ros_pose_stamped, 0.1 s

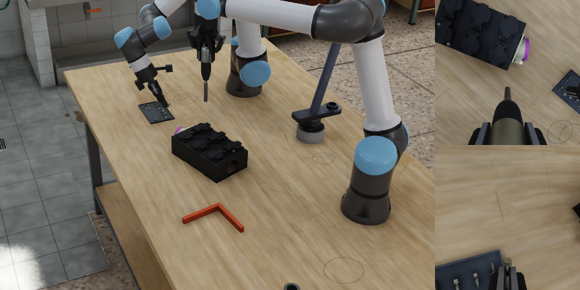R 446 -320 835, -38 34 -86, 26 93 26, 3. L 343 -164 1075, 1 2 -100, 65 -76 -1, 34. Camera 1084 1538 1946, -35 -76 -55, -91 41 2
right_pose: {position: {x: 0.4456, y: -0.3205, z: 0.8353}, orientation: {x: -0.098, y: -0.959, z: -0.156, w: 0.213}}
right_gripper: {position: 0.0026}
left_pose: {position: {x: 0.3433, y: -0.1638, z: 1.0746}, orientation: {x: -0.938, y: -0.345, z: -0.006, w: 0.006}}
left_gripper: {position: 0.0337}

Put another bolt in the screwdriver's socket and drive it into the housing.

right_pose: {position: {x: 0.4333, y: -0.3026, z: 0.8401}, orientation: {x: -0.135, y: -0.931, z: -0.191, w: 0.280}}
right_gripper: {position: 0.0000}
left_pose: {position: {x: 0.3432, y: -0.1638, z: 1.0756}, orientation: {x: -0.938, y: -0.345, z: -0.005, w: 0.006}}
left_gripper: {position: 0.0241}
